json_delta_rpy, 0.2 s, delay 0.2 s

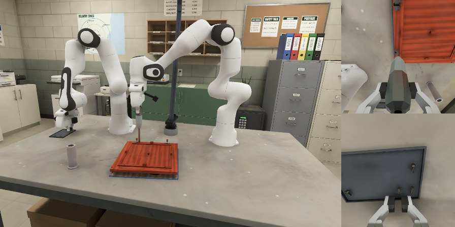R 177 -673 27, 0 0 -100, -100 -5 0, 11. L 294 -124 232, 1 0 -100, 98 18 1, 34. Camera 1290 263 494, -95 -20 -25, -21 98 3

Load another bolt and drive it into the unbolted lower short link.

{"right": {"position": {"x": -0.1, "y": -0.3, "z": -2.0}}, "left": {"position": {"x": 0.4, "y": 0.2, "z": -0.5}, "grip": 0.00}}
